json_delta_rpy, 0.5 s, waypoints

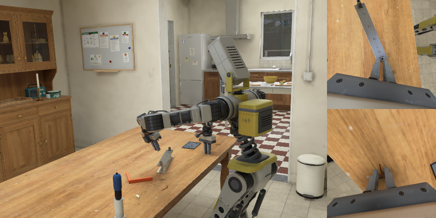R 396 -178 772, 0 0 -100, 100 -1 0, 18. L 401 271 912, 0 -44 -90, -100 0 0, 10. Base. Camera -894 1416 1481, 72 -67 -19, -69 -73 -4

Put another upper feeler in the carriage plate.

{"right": {"position": {"x": 0.0, "y": 0.0, "z": -2.0}, "rotation": {"roll": 0.1, "pitch": 0.0, "yaw": -0.1}, "grip": 0.00}, "left": {"position": {"x": 0.2, "y": 0.0, "z": -0.3}}}
